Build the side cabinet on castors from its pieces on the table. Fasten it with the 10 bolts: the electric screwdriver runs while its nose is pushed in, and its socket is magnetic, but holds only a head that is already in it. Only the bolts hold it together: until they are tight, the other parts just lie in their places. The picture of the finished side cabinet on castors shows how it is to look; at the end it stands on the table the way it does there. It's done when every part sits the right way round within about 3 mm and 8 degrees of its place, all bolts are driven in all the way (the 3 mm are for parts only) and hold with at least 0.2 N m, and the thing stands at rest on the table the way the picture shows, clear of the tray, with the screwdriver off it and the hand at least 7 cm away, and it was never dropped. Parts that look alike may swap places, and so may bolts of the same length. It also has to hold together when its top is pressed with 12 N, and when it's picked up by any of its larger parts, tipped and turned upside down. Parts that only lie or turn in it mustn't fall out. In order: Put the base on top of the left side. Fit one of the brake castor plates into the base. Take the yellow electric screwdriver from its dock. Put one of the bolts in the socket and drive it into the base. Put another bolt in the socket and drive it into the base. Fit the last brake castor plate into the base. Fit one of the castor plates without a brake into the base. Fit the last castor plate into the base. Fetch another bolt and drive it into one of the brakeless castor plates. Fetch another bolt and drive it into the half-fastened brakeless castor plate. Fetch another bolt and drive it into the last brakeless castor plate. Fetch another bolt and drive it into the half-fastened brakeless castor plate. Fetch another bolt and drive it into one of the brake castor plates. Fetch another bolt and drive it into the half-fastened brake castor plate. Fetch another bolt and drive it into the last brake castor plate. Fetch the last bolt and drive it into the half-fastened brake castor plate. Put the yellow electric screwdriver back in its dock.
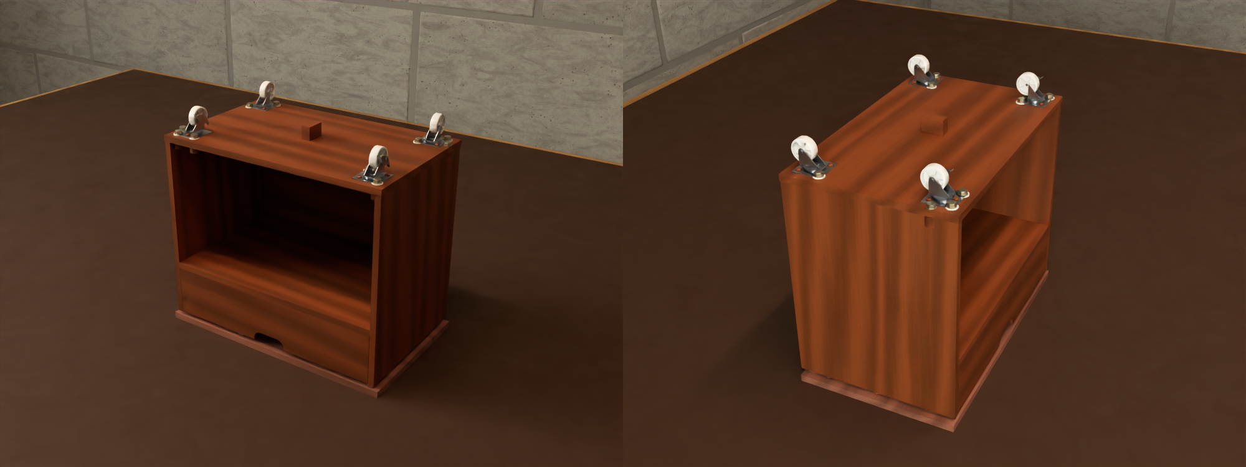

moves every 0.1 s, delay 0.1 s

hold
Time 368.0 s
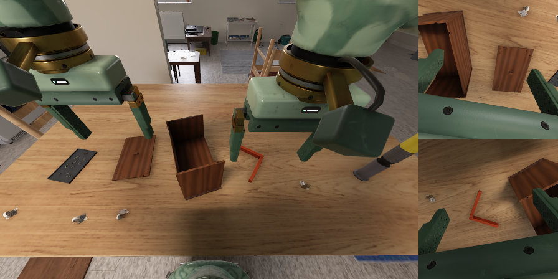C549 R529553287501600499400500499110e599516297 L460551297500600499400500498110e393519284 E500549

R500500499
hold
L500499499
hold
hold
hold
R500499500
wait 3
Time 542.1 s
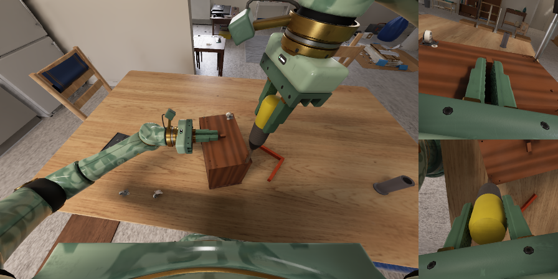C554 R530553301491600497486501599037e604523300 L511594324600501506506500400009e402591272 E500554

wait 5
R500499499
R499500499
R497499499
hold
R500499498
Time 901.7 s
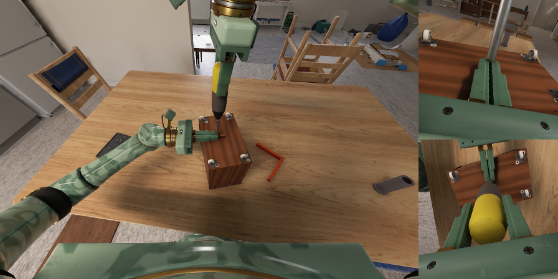C554 R508549323490599498486501599037e582509304 L511594324600503507507500400002e405595269 E500554

R501499500
hold
hold
hold
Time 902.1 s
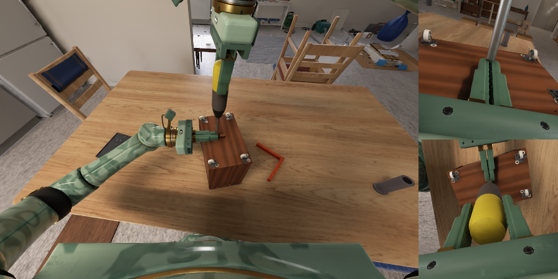C554 R508548324490599497486501599037e582509303 L511594323600503507507500400002e405595268 E500554

hold
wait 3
R501498500
R501495500
R500495499
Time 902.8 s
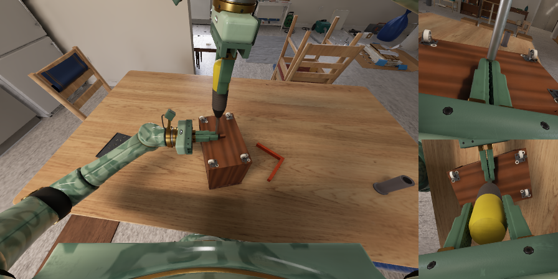C554 R509548324490599497486501599037e582508303 L511594323600503507507500400002e405596268 E500554

R499496499
R499499500
R500501500
R500502500
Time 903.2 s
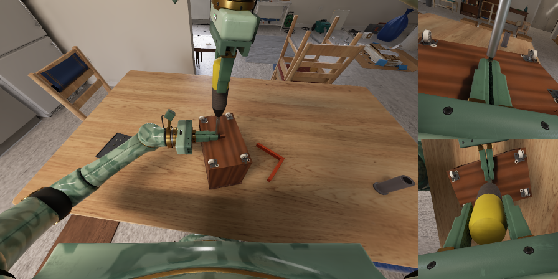C554 R508548324490600497486501599037e582508303 L511594323600502507507500400002e405596268 E500554

R500501499
R500502499
R501503499
R501504499
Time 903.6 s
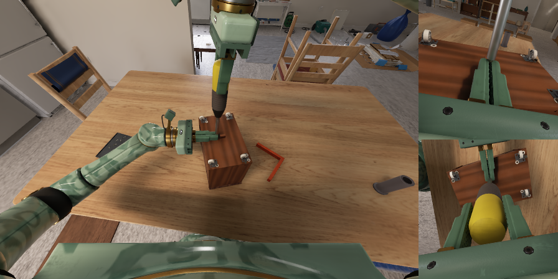C554 R508548324490599497486501599037e582508303 L511594323600502507507500400002e405596268 E500554

R501505500
hold
hold
R500503499
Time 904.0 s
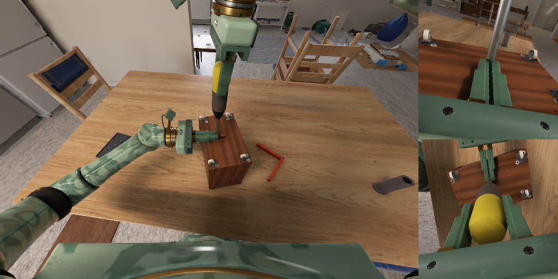C554 R508549324490599497486501599037e582509304 L511594324600503507507500400002e405596269 E500554

hold
hold
hold
R501500500
R500498500
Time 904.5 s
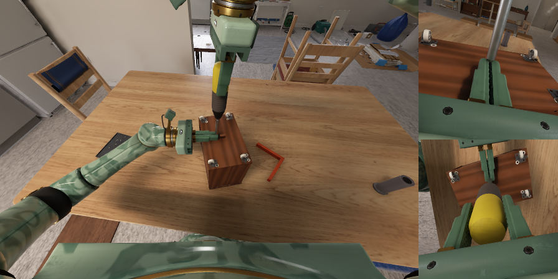C554 R508549324490599497486501599037e582509304 L511594324600503507507500400002e405595269 E500554

R500498500
hold
hold
hold
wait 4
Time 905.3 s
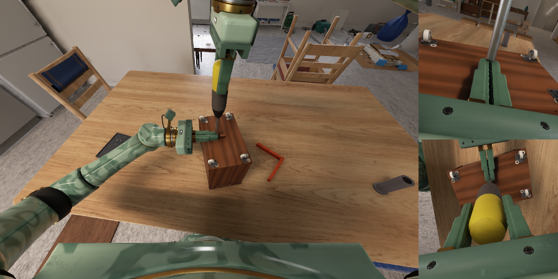C554 R508548324490599497486501599037e582508303 L511594323600503507507500400002e405596268 E500554

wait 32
R500497500
R499494499
R496493499501500497500
R493494498501500494500
R490497498501500493500
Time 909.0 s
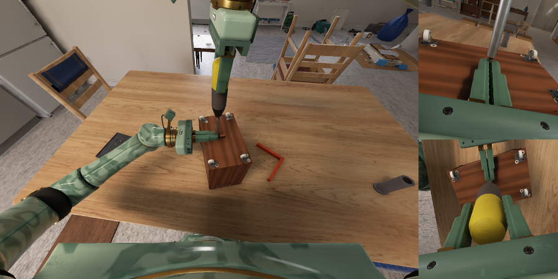C554 R507547323493600498486501599037e578506303 L510594323600502507507500400002e405596268 E500554

R488498499500500493500 L500501500
R489499499500500494500
R491499499501500495500
R495500499 L500500500
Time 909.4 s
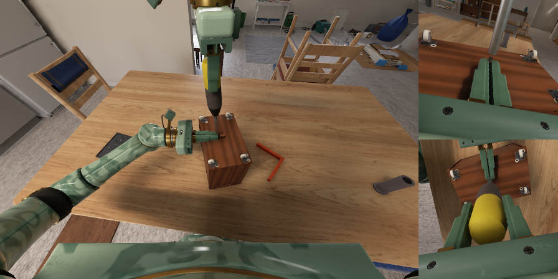C554 R503547323502600498486502599037e571503303 L511594323600502507507500400002e405596268 E500554

hold
hold
hold
hold
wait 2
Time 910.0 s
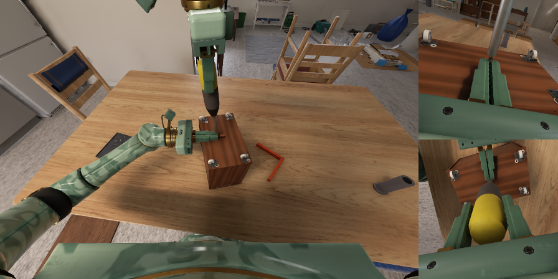C554 R502547323504600499486502599037e569502302 L511594323600502507507500400002e405596268 E500554

hold
R501499499
R501500498
R501501499
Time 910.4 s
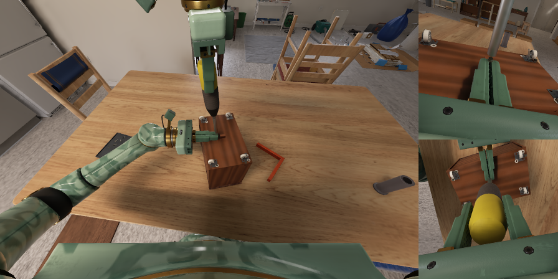C554 R502547323504600499486502599037e569502302 L511594323600502507507500400002e405596268 E500554

R501501499
R501501499
R501501499
R500501499
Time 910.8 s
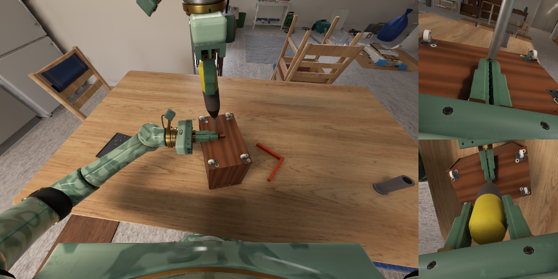C554 R502548323504600499486502599037e570503303 L511594323600502507507500400002e405596268 E500554

R500501499
R501501500499500499500
R501502500
R502504499
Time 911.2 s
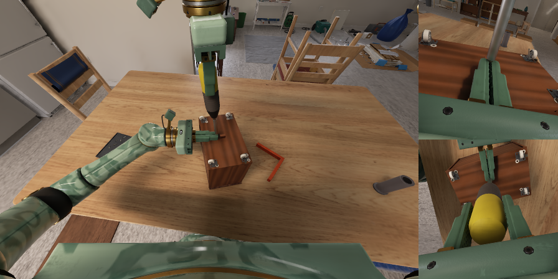C554 R502549323504600499486502599037e570503303 L511594324600502507507500400002e405596268 E500554

R502505499
R502504499
hold
hold
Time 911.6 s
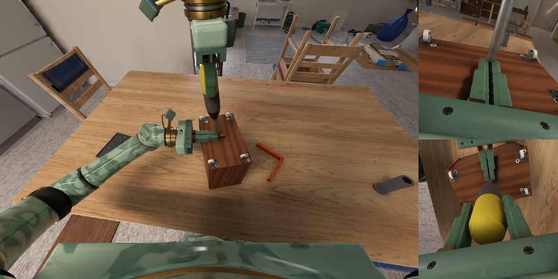C554 R503550323504600499486502599037e570504303 L511594324600503507507500400002e405596269 E500554

hold
R500499499
R499498499
R499498499
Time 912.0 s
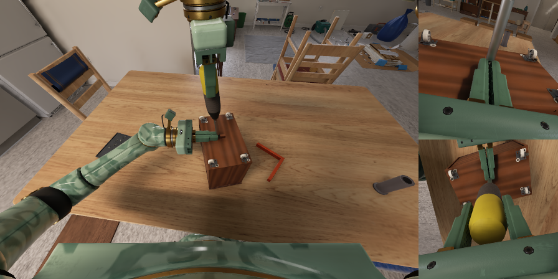C554 R503550323505600499486502599037e570503303 L511594323600503507507500400002e405596269 E500554

hold
hold
L500500500500500500497
hold
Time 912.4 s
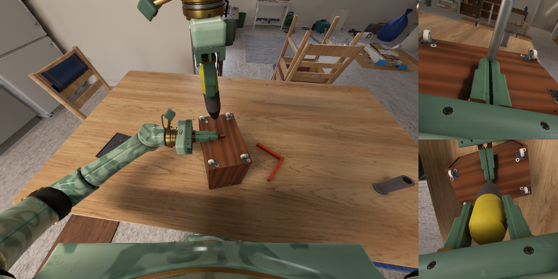C554 R503549323505600499486502599037e569503303 L510594323600502507507500400001e405596268 E500554

L500500499
hold
hold
hold
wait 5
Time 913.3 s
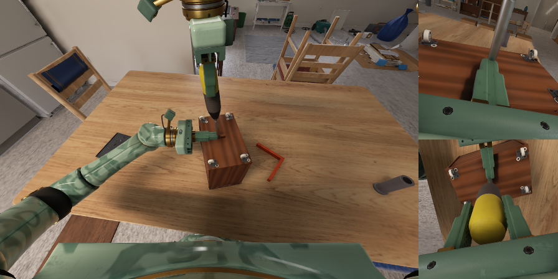C554 R503550323506600499486502599037e569503303 L510594323600503507507501400000e405596268 E500554

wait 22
L500501499500500500514
L500501499500500500510
hold
hold
hold
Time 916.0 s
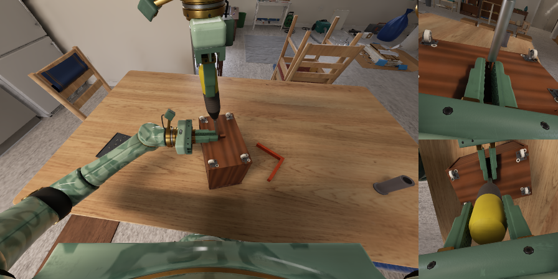C554 R502550323505600499486502599037e569503303 L510594324600502507507501400011e405596268 E500554

hold
R500497499
R500494499
R500491499500500501500
R503488500500500503500
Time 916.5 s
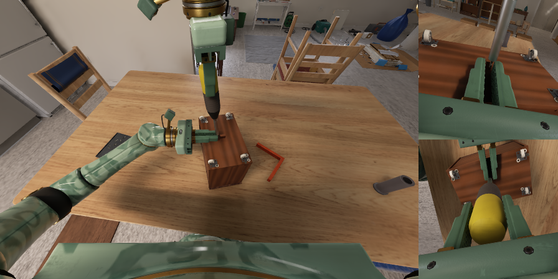C554 R502549323505600498486503599037e569503303 L510594324600502507507501400010e405596268 E500554

R507487500500500505500
R512488500499500507500
R514491500499500508500
R512492500500500507500
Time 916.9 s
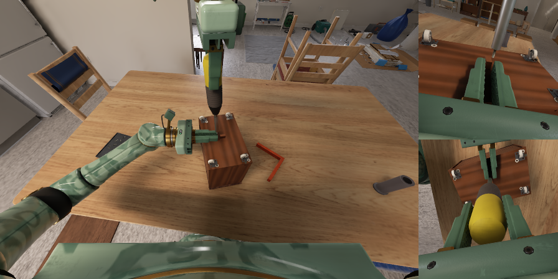C554 R506544323496600497486502599037e578504302 L510594324600502507507501400010e405596268 E500554

R507494500500500504500
R503496499
hold
R500498500500500500500
